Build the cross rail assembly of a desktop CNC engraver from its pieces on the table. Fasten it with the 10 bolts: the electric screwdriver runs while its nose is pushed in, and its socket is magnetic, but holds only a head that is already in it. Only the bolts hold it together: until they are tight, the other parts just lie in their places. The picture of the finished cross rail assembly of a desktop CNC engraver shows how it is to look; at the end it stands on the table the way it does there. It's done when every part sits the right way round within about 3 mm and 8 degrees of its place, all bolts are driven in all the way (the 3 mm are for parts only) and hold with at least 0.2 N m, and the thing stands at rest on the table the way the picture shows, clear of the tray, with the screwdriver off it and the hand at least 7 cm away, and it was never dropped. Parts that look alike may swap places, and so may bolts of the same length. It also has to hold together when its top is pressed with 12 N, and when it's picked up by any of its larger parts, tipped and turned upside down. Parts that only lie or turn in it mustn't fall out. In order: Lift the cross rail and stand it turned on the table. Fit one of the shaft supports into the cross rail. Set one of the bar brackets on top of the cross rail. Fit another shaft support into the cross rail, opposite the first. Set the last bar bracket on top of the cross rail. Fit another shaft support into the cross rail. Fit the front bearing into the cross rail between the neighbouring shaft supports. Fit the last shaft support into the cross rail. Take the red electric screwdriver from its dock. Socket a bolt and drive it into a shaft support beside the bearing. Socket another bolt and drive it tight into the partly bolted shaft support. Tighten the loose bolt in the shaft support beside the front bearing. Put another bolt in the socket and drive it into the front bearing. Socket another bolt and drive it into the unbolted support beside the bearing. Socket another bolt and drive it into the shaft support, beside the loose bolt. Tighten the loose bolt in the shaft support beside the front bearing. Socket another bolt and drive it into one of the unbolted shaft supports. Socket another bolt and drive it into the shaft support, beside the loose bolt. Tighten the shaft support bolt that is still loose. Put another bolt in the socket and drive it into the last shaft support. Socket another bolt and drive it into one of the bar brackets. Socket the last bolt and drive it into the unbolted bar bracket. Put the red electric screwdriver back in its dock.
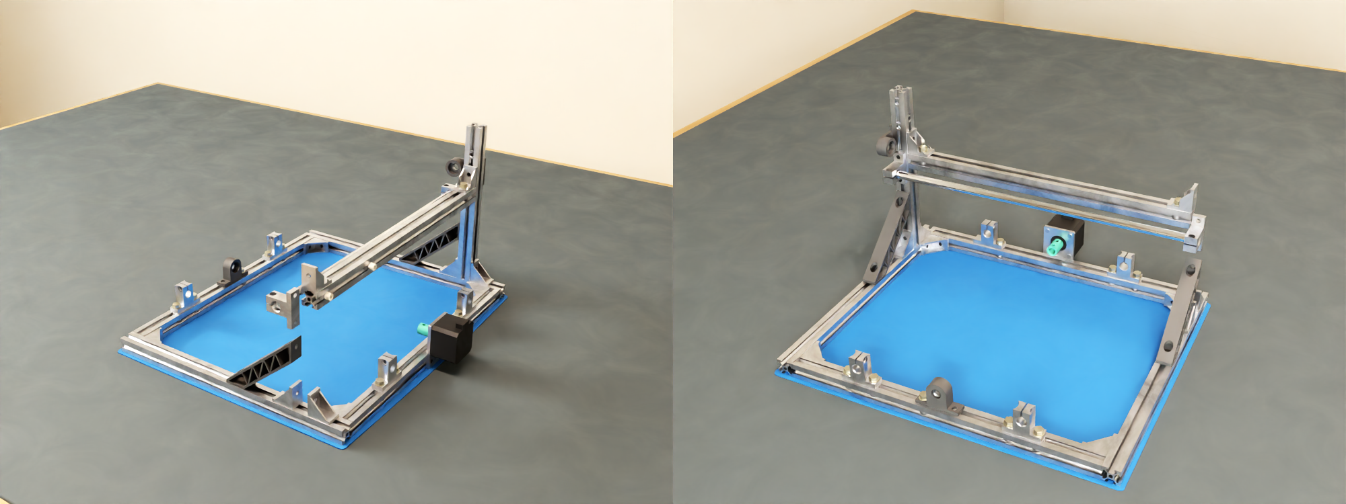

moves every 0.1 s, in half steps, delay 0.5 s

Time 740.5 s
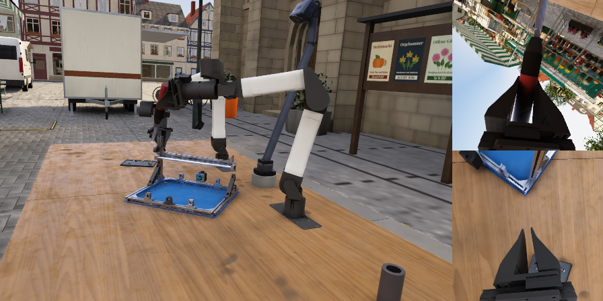C512 R436575589499589454413477456013 L446529522403513521484532407031

R477458397501470536500 L517510433478494504500
R482456393501470536500 L509498455486496511500
R491452387499470537500 L499490476493498516500
R499448384497470537500 L490486490497500517500
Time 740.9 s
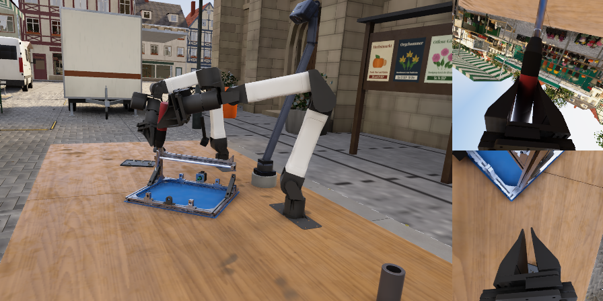C512 R429570575490590458429464440013 L451543506405530509495514401031

R509444384495472536500 L483472495
R519442382493474534500 L479458498
R528452386494476530500
R537468392495478526500
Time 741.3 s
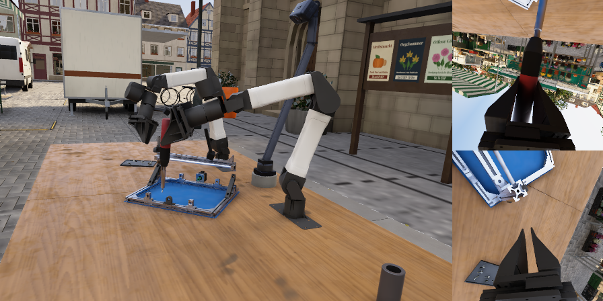C512 R427562558479587456449452429013 L456554497408539503499504400031

R546504407501482516500
R554544422509486506500
R554578436518490498500
R554594444522492496500
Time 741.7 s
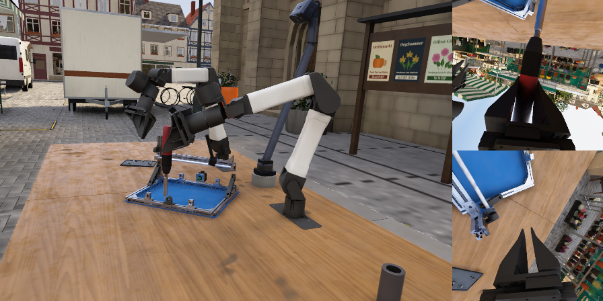C512 R430553539470581449470441425013 L456557496408540503499504400031

R554600454522492496500
R556604464522492496500
R558608474524492495500
R562614483525492495500
